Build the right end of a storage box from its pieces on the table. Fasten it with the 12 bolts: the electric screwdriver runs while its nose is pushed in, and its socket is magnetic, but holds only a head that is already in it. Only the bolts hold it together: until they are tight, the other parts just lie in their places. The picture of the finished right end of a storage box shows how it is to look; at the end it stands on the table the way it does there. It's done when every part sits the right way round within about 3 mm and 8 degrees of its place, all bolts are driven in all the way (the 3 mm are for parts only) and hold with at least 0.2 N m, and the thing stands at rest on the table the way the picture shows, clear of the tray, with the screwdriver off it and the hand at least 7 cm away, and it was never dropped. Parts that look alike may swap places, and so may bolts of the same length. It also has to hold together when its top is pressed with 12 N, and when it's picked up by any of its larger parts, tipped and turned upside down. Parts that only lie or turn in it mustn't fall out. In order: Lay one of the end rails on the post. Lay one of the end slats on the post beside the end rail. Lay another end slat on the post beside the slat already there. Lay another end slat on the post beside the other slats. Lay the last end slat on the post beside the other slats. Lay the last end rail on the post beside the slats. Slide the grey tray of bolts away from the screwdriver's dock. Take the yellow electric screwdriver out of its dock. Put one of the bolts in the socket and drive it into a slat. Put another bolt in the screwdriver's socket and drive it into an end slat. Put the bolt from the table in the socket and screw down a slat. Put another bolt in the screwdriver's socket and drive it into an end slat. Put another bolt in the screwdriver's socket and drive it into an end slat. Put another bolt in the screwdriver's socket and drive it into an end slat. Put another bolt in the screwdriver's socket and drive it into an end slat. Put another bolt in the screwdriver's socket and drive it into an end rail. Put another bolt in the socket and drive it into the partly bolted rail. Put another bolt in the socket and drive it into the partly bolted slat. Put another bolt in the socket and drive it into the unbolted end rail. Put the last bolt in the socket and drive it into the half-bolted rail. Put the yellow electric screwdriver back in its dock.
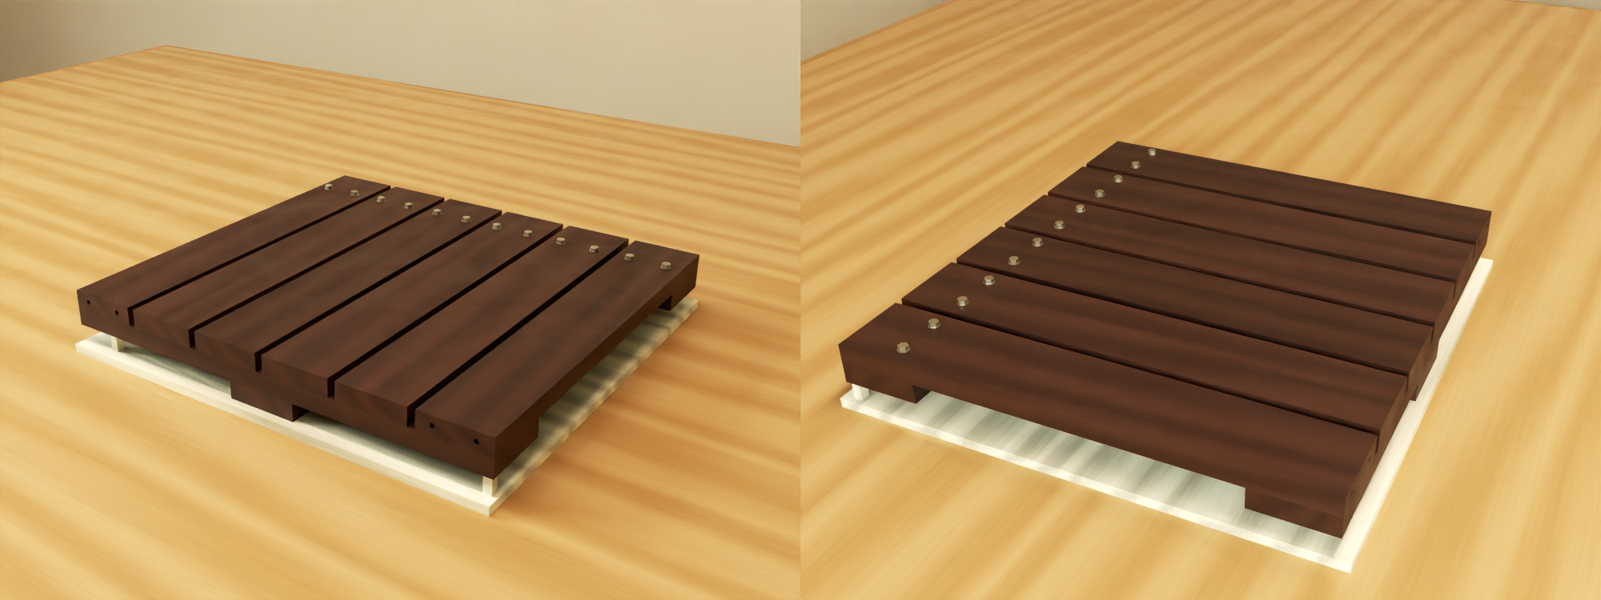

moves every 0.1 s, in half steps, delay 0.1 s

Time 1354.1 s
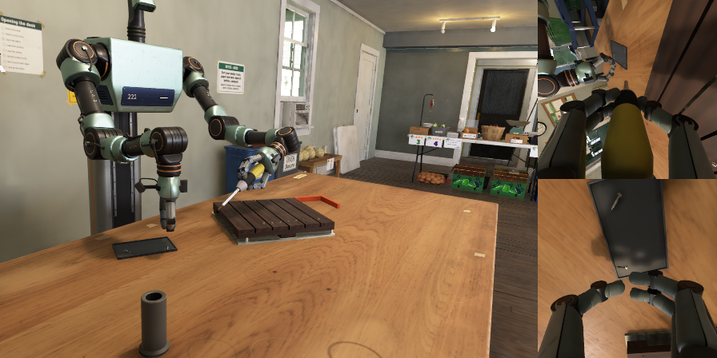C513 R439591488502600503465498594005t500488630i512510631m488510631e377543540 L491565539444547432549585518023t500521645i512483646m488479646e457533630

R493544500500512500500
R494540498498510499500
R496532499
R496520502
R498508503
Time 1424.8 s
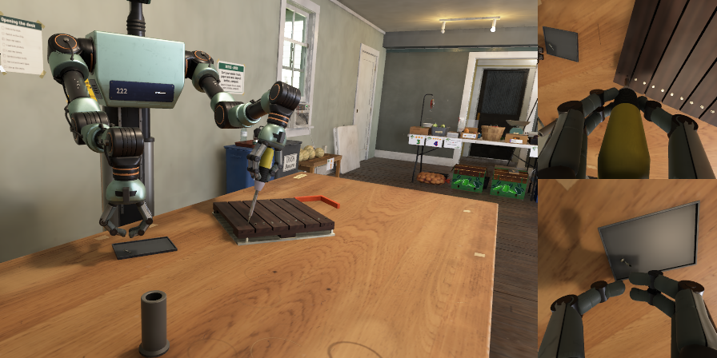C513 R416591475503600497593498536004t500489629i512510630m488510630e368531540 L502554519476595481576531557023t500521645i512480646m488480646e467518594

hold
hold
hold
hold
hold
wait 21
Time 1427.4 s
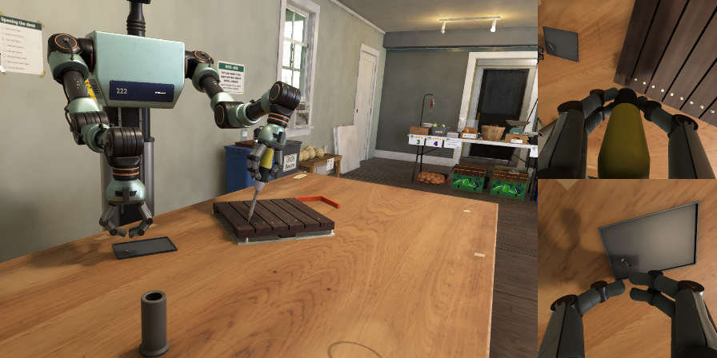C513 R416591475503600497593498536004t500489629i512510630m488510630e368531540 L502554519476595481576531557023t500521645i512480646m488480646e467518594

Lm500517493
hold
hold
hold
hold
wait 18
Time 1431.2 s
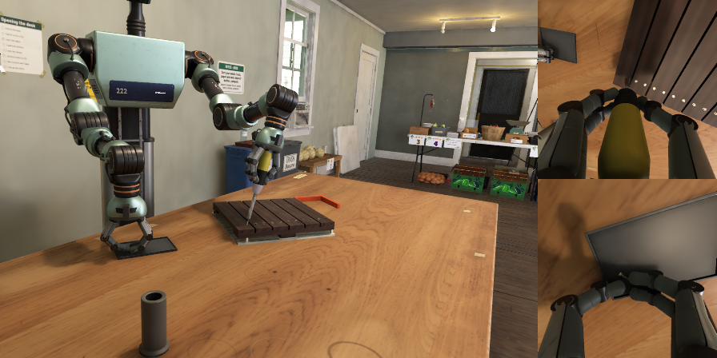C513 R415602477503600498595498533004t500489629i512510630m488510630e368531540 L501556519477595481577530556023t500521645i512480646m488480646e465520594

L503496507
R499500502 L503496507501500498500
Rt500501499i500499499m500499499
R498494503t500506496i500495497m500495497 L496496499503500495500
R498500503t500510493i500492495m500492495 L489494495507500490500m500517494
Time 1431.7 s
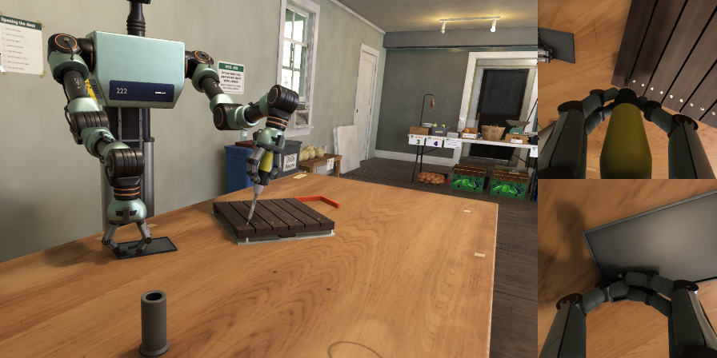C513 R415603477503600497595498533000t500493629i512506630m488506630e368531539 L502557520477595481577530556023t500521645i512480646m488480646e466520594

Rt500511493i500491495m500491495 L482492491509500487500
Rt500509494 L477492487510500485500
Rt500508495i500493497m500495498 L474492485512500486500
R496498502 L476494486512500486500
R496494502t500509494i500492496m500494497 L477496487510500485500
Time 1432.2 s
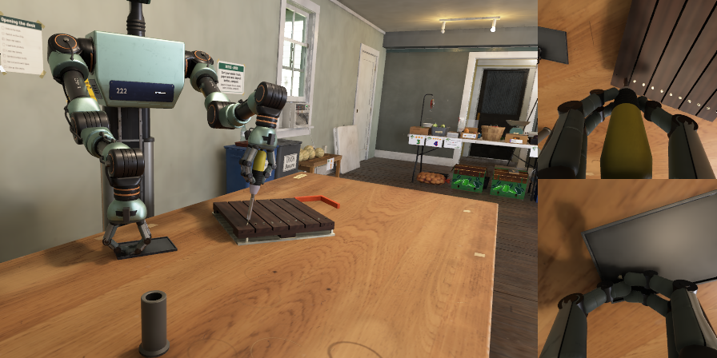C513 R415603477503600497595498533000t500496628i512505629m488502628e368531539 L497556516488599490580515558023t500521645i512480646m488480646e458518588

R496488502i500491496 L481496489509500487500
R498478503t500510493i500491495m500493496 L484494492507500490500
R499464504 L489494495504500493500
R498456506t500509494i500492496m500494497
R499454504
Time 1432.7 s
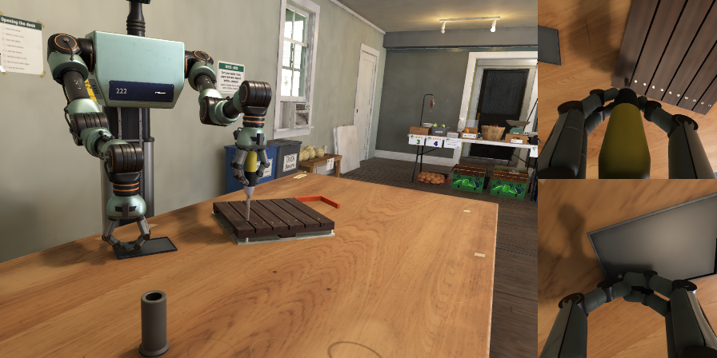C513 R415599477503600497595498533000t500496628i512504630m488501629e367532540 L493556513497600497581504559023t500520645i512480646m488480646e454516585

R501466503t500508495m500495497
R499480502t500507495i500493496m500496497
Rt500506496i500494497m500496498
hold
hold
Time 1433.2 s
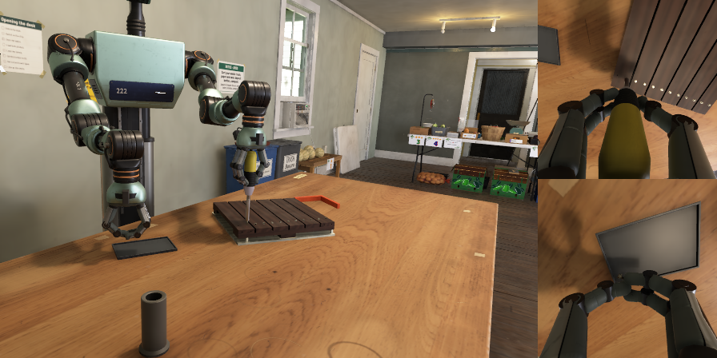C513 R415592477503600497595498533000t500496629i512504630m488502629e367532541 L493556513497600497581504559023t500520645i512480646m488480646e454515585

hold
hold
Rm500496498
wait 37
Lt500482493i500513496m500515495
L499496502503500499500t500486495i500510497m500512496
L499498502506500499500t500489496i500508497m500509497
L497498501t500491497i500506498m500508498
L496498502t500493498i500505499m500506498
L498498503t500494498i500504499
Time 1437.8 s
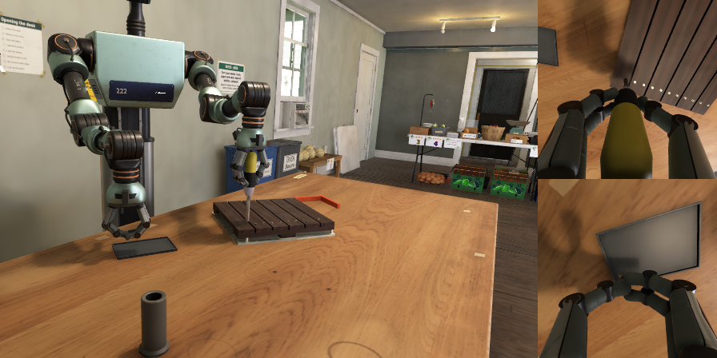C513 R415593477503600498595498533000t500496629i512504630m488502630e367532541 L493556513498600499581502559025t500521645i512480646m488479646e454514584

L499500504m500505498
Lt500495499i500503499
L498498503m500504499
L498498503t500495499
L498500503t500497499i500502499m500503499
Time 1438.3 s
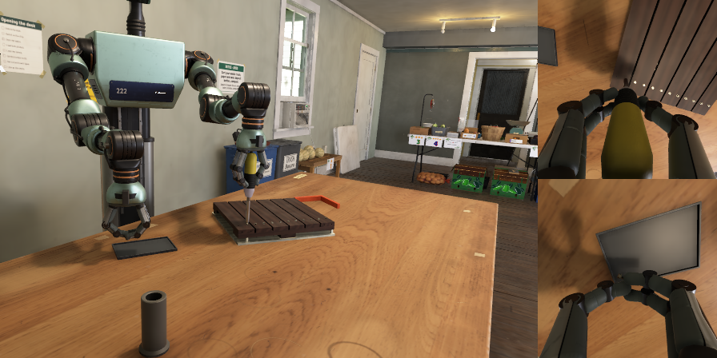C513 R415593477503600498595498533000t500496629i512504630m488502630e367532541 L493557513498600499581502559026t500522646i512479646m488479646e454514584

L498500503t500499500i500501500m500501500
Lt500501500i500499500m500499500
L498498503
hold
hold
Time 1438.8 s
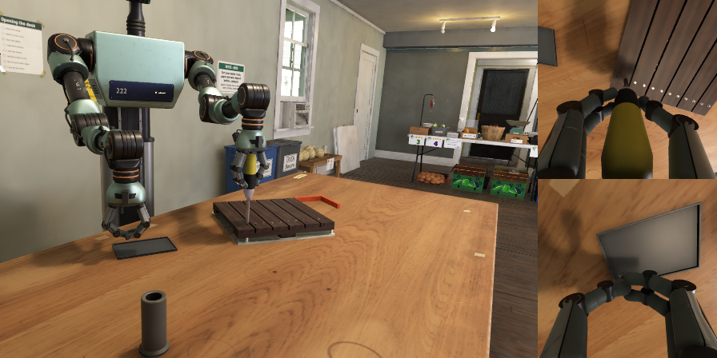C513 R415593477503600498595498533000t500496629i512504630m488502630e367532541 L493557513498600499581502559028t500523646i512478646m488477647e454514584

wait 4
Lt500500499
Lm500501499
hold
L498500503t500495500
L499504502t500498500i500501500m500501500
L499508502t500490497i500508498m500507499
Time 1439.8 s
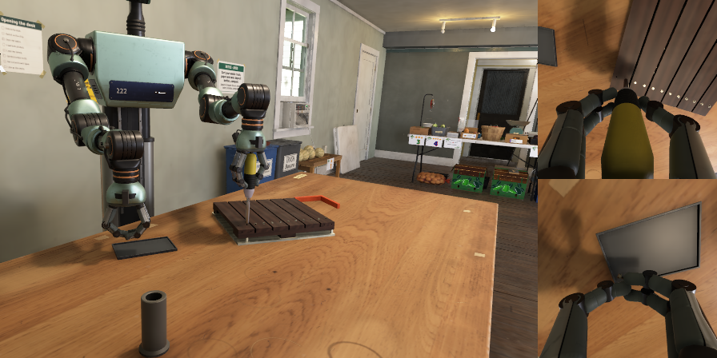C513 R415592477503600497595498533000t500496629i512504630m488502630e367532541 L493558513498600499581502559027t500522646i512478646m488478646e454514584

L498512503t500482493i500515495m500514496
L498512503t500479491i500517494m500517495
L499512504
L501512503t500479491i500516495m500516495
L499514504
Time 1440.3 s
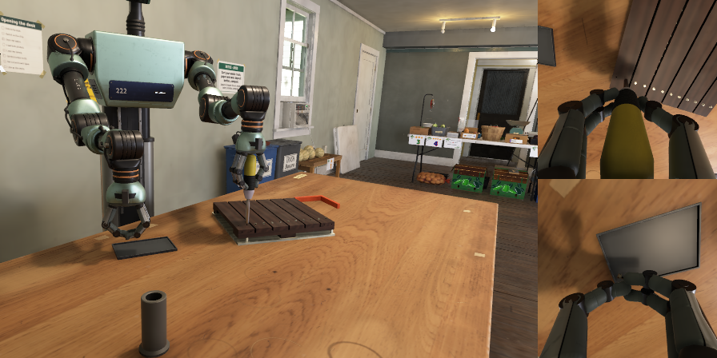C513 R415592477503600497595498533000t500496629i512504630m488502630e367532541 L493559513498600499581502559023t500521645i512481646m488480646e454514584

L498514503
L498516503
hold
L499516504
hold
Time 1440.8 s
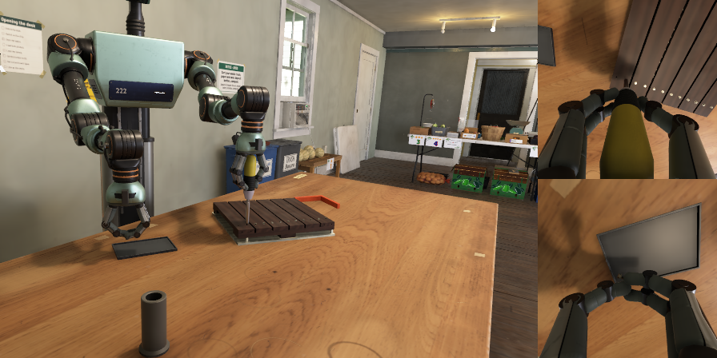C513 R415592477503600497595498533000t500496629i512504630m488502630e367532541 L493559513498600499581502559023t500521645i512481646m488480646e454514584

L499518504
hold
hold
hold
hold
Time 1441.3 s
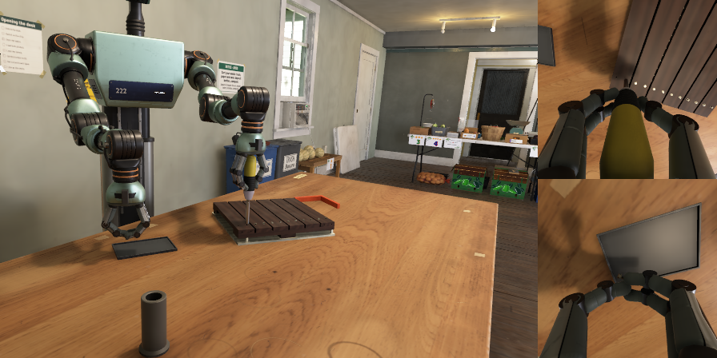C513 R415592477503600497595498533000t500496629i512504630m488502630e367532541 L493559513498600499581502559023t500521645i512481646m488480646e454514584

L499518504
R502498501
hold
L499518504
hold
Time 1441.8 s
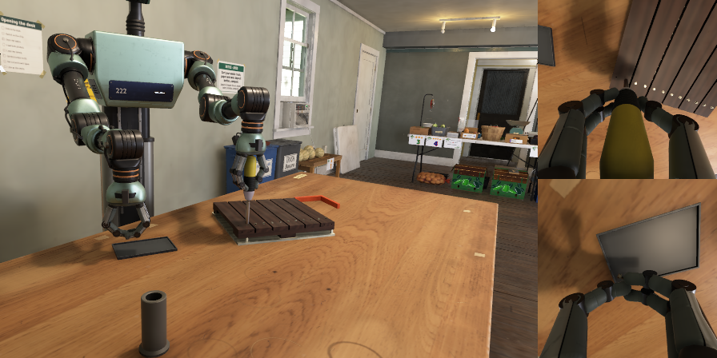C513 R415592477503600497595498533000t500496629i512504630m488502630e368532541 L493559513498600499581502559023t500521645i512481646m488480646e455514584

hold
L499518504
hold
L499518504
hold
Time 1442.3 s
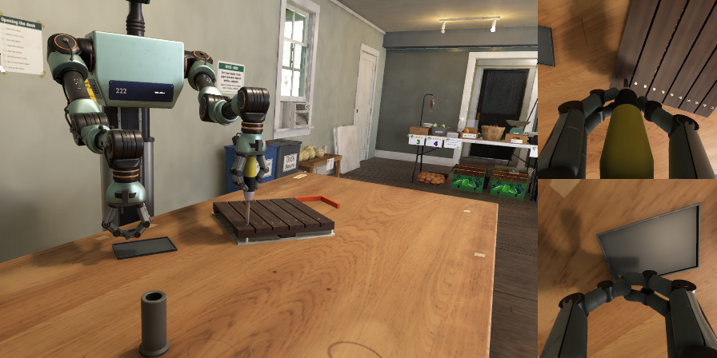C513 R415592477503600497595498533000t500496629i512504630m488502630e368532541 L493560513498600499581502559023t500521645i512481646m488480646e455514584

L499518504
Lm500516494
L499520504
hold
Lt500479491m500516495
